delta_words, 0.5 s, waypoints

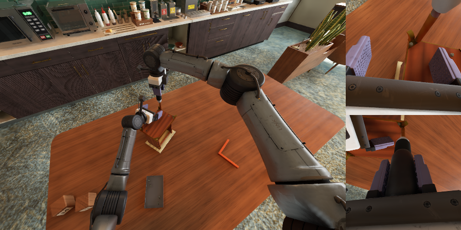R -71 409 456, -1 100 0, 28 0 96, 34. L -119 550 434, 44 46 78, 87 0 -49, 94. Base. Head -27 54. Camera 762, 0 81 59, 100 0 0

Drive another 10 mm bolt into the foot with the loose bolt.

R down 5 near 1 tipaway 0 close 34 L down 1 near 1 tipaway 0 B500500500 E500500
